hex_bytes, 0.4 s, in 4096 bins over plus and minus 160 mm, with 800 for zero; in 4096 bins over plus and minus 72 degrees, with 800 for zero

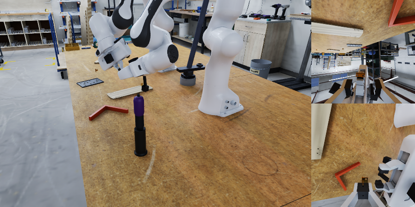R -174 324 1061, 44 83 -35, 71 -56 -43, 0. L -129 333 1017, -70 47 54, -61 -1 -79, 36. Camera 509, 0 44 90, 100 0 0

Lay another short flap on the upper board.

8456E688B8A984B4D4FFF93C9D45068008008008C5
